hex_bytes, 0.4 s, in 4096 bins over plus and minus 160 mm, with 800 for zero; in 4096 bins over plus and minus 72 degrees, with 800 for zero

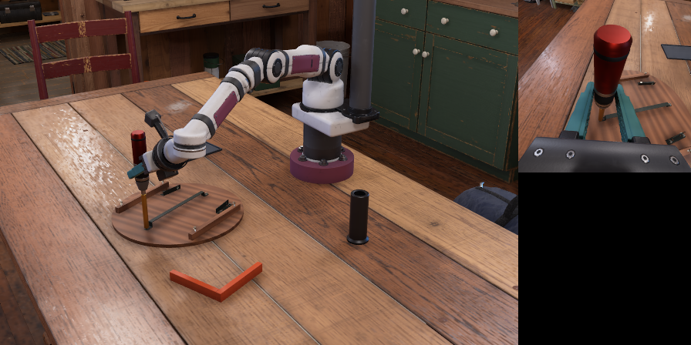R -268 598 1329, -53 53 66, 78 1 62, 30. Camera 1509, -1 41 91, 100 2 0

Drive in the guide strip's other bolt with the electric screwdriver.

7DD7FB812800800800FFC
